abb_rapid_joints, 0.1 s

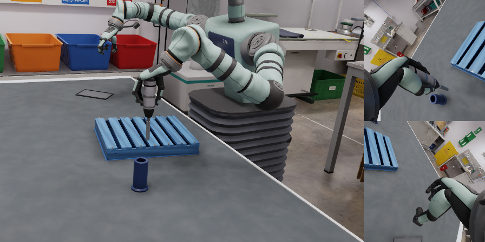R joints 72 88 -48 119 102 -72 50, 509 -251 228, 0 0 -100, 91 42 0, 28, tips 12 11 91, 13 68 92, 5 37 62. L joints 52 63 -6 91 103 -104 32, 586 359 227, 0 0 -100, -92 38 0, 25, tips 12 -17 104, 19 -54 105, 5 -57 106. Torso joints 185. Base. Camera 1020 1330 567, -46 -82 -35, -88 46 9
T_ROB_R: MoveAbsJ [71.8,87.7,-48.0,119.5,102.5,-71.7,49.6], vmax, fine, tool0;
T_ROB_R: g_MoveTo 28.3;
T_ROB_R: Set_thumb [12.5,11.5,91.0];
T_ROB_R: Set_index [13.0,67.8,91.7];
T_ROB_R: Set_middle [5.4,36.9,62.3];
T_ROB_L: MoveAbsJ [51.8,62.5,-6.1,91.5,102.5,-103.6,31.8], vmax, fine, tool0;
T_ROB_L: g_MoveTo 25.4;
T_ROB_L: Set_thumb [12.1,-17.5,104.5];
T_ROB_L: Set_index [19.4,-54.3,104.6];
T_ROB_L: Set_middle [5.2,-56.8,105.6];
Set_torso [185.2];
Set_base [0.0,0.0,0.0];

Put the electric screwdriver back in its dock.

T_ROB_R: MoveAbsJ [71.7,87.8,-48.0,119.5,102.5,-71.7,49.6], vmax, fine, tool0;
T_ROB_R: g_MoveTo 27.8;
T_ROB_R: Set_thumb [11.6,11.7,91.1];
T_ROB_R: Set_index [13.3,67.1,91.9];
T_ROB_R: Set_middle [5.4,36.9,62.4];
T_ROB_L: MoveAbsJ [55.4,61.4,-5.7,80.4,100.7,-102.7,23.1], vmax, fine, tool0;
T_ROB_L: g_MoveTo 11.0;
T_ROB_L: Set_thumb [14.2,-42.6,97.3];
T_ROB_L: Set_index [17.7,-42.3,100.1];
T_ROB_L: Set_middle [4.9,-42.8,99.4];
